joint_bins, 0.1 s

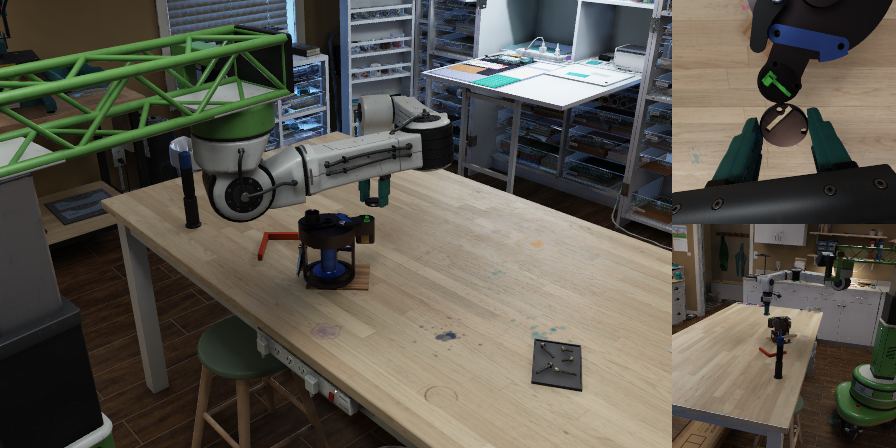R joints 29 93 -96 84 -87 84 -130, 841 133 194, 0 0 -100, -7 100 0, 47. Torso joints 396. Base. Camera -337 -894 896, 64 63 -44, 69 -72 -2

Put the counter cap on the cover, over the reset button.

128 128 128 130 128 128 129 113 128 128 128 128
